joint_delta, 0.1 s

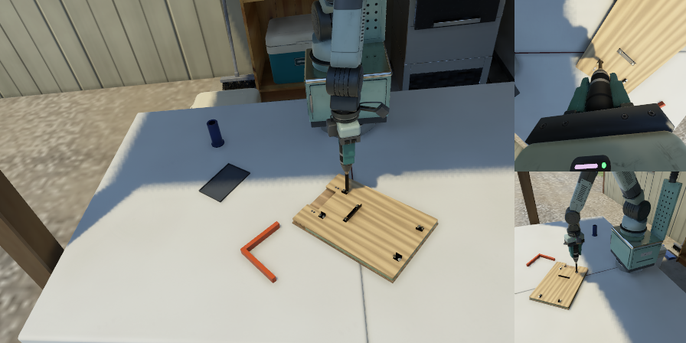R joints -14 31 -14 128 19 23 64, 369 -19 927, 0 0 -100, 98 18 0, 36. Camera 1205 -51 1654, -72 -19 -67, -10 98 -16

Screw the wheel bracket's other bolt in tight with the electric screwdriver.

R502506504499503494498464
